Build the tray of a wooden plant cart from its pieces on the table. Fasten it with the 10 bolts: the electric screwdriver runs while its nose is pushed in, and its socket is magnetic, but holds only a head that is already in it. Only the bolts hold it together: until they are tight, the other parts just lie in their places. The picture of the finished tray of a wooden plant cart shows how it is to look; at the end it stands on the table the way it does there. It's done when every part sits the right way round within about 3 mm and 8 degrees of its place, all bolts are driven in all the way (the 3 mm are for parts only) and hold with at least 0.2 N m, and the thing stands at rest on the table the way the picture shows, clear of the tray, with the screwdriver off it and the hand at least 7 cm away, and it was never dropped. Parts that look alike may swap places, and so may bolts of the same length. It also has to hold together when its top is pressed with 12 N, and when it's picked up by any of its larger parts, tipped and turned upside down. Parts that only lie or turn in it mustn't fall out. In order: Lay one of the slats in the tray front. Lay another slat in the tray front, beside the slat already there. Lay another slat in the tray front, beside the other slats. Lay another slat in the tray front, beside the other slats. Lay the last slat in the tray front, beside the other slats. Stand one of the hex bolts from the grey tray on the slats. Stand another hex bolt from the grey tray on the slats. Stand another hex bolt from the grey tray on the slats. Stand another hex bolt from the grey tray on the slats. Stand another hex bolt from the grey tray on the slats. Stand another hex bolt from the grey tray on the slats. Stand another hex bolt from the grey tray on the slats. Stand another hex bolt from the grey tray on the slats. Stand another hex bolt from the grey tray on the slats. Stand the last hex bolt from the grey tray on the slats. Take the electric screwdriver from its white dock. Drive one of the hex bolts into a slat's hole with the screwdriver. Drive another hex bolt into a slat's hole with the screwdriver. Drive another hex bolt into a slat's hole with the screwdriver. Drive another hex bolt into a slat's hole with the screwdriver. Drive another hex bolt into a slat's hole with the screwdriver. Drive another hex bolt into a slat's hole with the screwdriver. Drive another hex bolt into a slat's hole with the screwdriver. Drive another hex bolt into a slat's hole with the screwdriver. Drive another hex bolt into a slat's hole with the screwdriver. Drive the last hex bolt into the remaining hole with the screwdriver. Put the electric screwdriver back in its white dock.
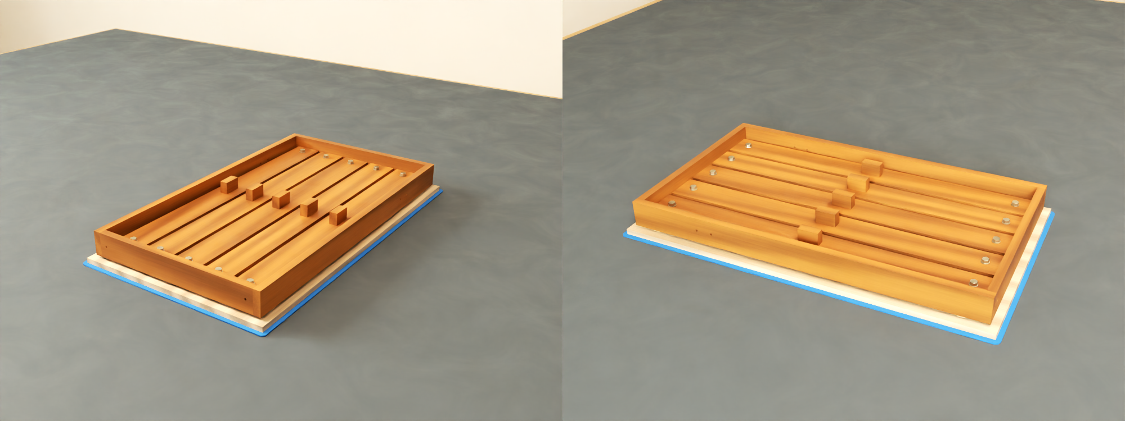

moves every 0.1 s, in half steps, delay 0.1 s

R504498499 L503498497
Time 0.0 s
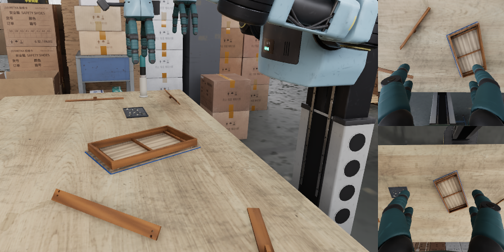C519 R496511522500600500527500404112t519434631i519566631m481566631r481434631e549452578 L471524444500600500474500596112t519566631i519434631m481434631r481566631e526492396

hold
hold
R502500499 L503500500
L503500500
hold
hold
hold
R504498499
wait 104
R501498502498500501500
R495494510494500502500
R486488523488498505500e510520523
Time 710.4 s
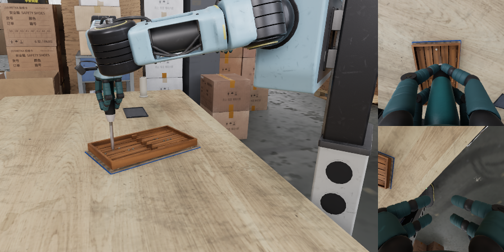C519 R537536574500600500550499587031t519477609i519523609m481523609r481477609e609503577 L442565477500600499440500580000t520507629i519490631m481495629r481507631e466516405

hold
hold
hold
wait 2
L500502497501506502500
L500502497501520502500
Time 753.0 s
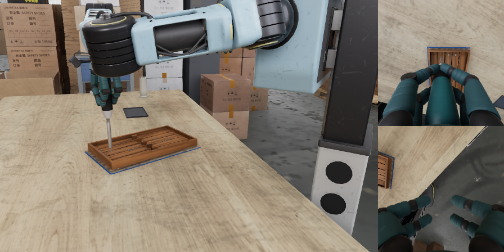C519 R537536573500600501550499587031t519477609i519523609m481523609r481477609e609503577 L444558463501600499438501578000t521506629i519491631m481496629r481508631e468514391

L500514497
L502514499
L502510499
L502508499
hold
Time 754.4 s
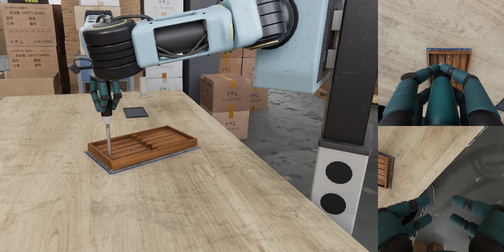C519 R537536573500600501550499587031t519477609i519523609m481523609r481477609e609503577 L443562463501600499438501578000t521506629i519491631m481496629r481508631e468515391

hold
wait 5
L503502497
L503506497
L503510497
L502510499
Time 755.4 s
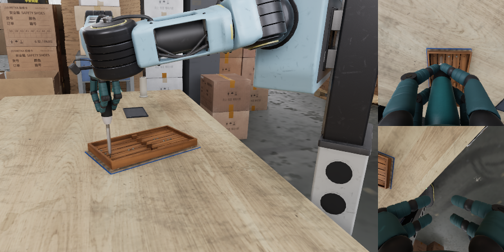C519 R537536573500600501550499587031t519477609i519523609m481523609r481477609e609503577 L443562463501600499438501578000t521506629i519491631m481496629r481508631e468516391

L502508499
hold
hold
hold
hold
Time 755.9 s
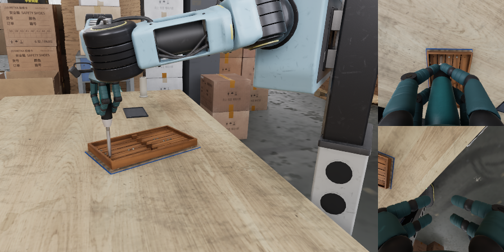C519 R536536573501600500549499587031t519477609i519523609m481523609r481477609e609503577 L443564463501600499438501578000t521506629i519491631m481496629r481508631e468516391

hold
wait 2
L502498499
L502502499
L502506499
L502510499
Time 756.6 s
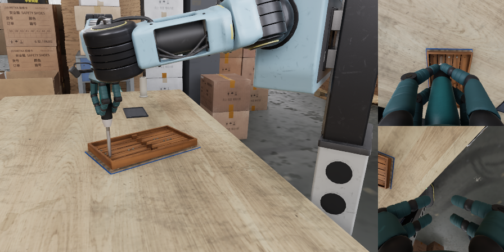C519 R537536573500600501550499587031t519477609i519523609m481523609r481477609e609503577 L443564463501600499438501578000t521506629i519491631m481496629r481508631e468516391

L503512497
hold
hold
L502506499500500500500
L502506499
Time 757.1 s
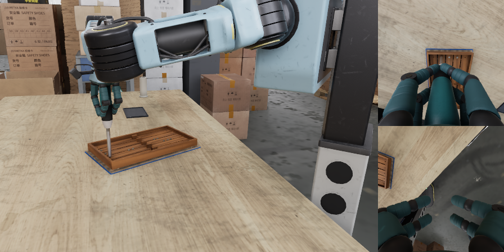C519 R537536573500600501550499587031t519477609i519523609m481523609r481477609e609503577 L443565463500600499438501578000t521506629i519491631m481496629r481508631e468517391

L502508499
hold
hold
L500506497
hold
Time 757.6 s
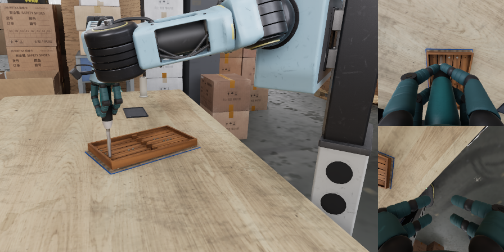C519 R537536573500600501550499587031t519477609i519523609m481523609r481477609e609503577 L444565463500600499438501578000t521506629i519491631m481496629r481508631e468517391

L500508497
hold
hold
hold
hold
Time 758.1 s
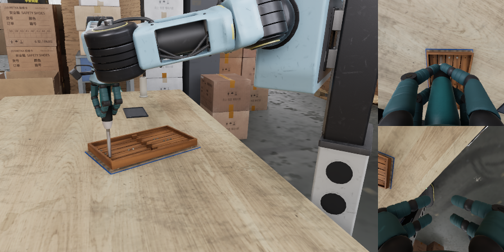C519 R537536573500600500549499587031t519477609i519523609m481523609r481477609e609503577 L443565463500600499438501578000t521506629i519491631m481496629r481508631e469517391

hold
L502508499
hold
hold
hold
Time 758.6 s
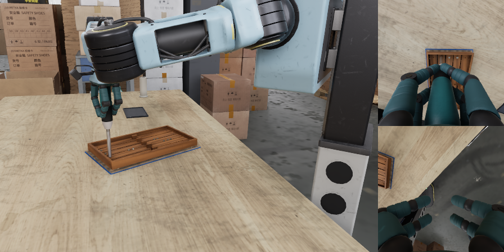C519 R537536573500600500549499587031t519477609i519523609m481523609r481477609e609503577 L443566463500600499438501578000t521506629i519491631m481496629r481508631e468517391

L500508497
hold
hold
hold
hold
